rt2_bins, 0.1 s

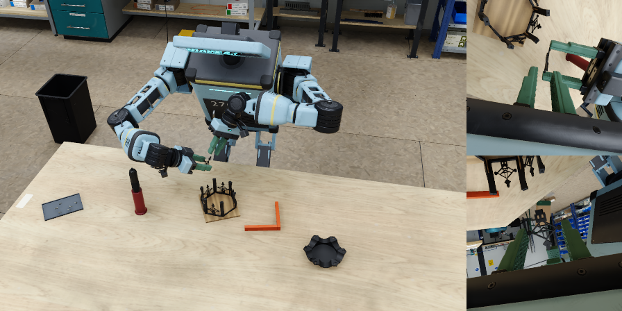R 457 -32 949, -55 64 -53, -76 -65 1, 47. L 428 -2 990, 34 -40 -85, 55 -65 52, 20. Base. Camera 1743 414 2098, -75 -20 -64, -23 97 -3

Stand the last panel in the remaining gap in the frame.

0 128 128 128 128 128 128 156 129 126 125 128 128 128 210 128 128 128
